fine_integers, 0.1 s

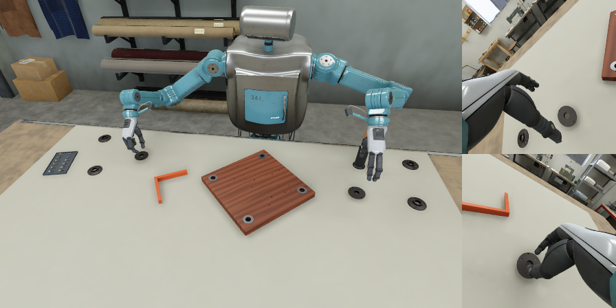R 474 -515 807, 4 23 -97, 98 -17 0, 16, tips 16 23 125, 17 64 124, 6 44 72. L 565 375 902, 0 0 -100, -100 -8 0, 96, tips 15 12 123, 21 -106 124, 4 -106 125. Base. Camera 1351 72 1550, -76 -16 -63, -18 98 -3
47402,-51540,80699,-22797,-19119,-2772,1628,1555,2283,12474,1661,6447,12373,608,4376,7169,56482,37453,90225,23107,-21231,50,9600,1519,1200,12309,2119,-10566,12424,411,-10619,12530,0,0,0

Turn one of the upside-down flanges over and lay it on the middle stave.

47411,-51562,80499,-22812,-19123,-2753,4104,1532,458,12463,1513,8922,12536,607,4381,7404,56486,37455,90222,23114,-21210,74,9600,1518,1197,12310,2120,-10565,12425,411,-10618,12530,3,15,0
